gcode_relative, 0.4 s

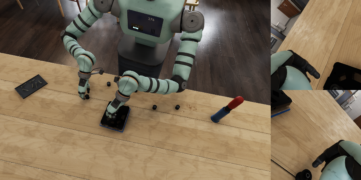R 493 -194 792, -1 0 -100, 100 0 -1, 20, tips 13 17 105, 13 63 106, 5 37 62. L 568 5 856, -1 0 -100, -94 35 1, 16, tips 12 -19 104, 13 -60 106, 5 -36 62. Base. Camera 846 158 1554, -53 -12 -84, -32 94 7

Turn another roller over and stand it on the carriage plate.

T1 G91 G1 X-0.1 Y-0.1 Z-15.5 A0.0 B0.0 C0.0 S20.9
T2 G91 G1 X0.0 Y0.0 Z0.0 A0.0 B0.0 C0.0 S16.8
